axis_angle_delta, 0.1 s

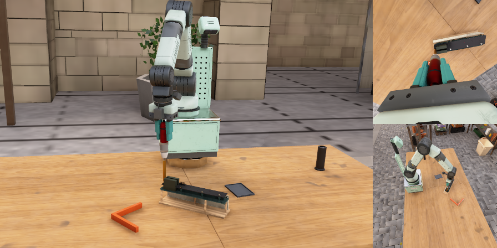R 406 -176 257, -3 6 -100, 58 81 3, 30. Camera 1820 -398 693, -94 20 -26, 20 98 3

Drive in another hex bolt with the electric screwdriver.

position: 0.0 0.0 -0.5; rotation: -0.05 -1.00 0.04 0.3; gripper: 0.0
